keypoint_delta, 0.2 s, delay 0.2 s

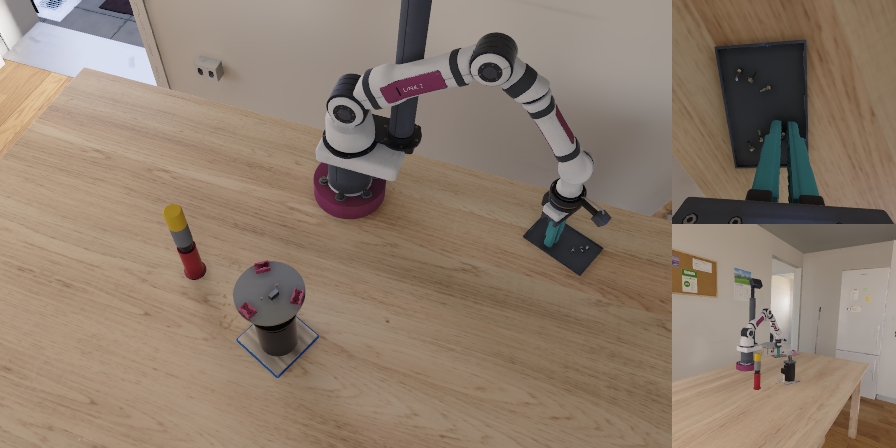R 473 1102 737, 9 100 -2, -80 6 -60, 6. Camera 1118, 0 82 58, 100 1 0

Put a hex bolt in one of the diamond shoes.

R499495500495500496505500504
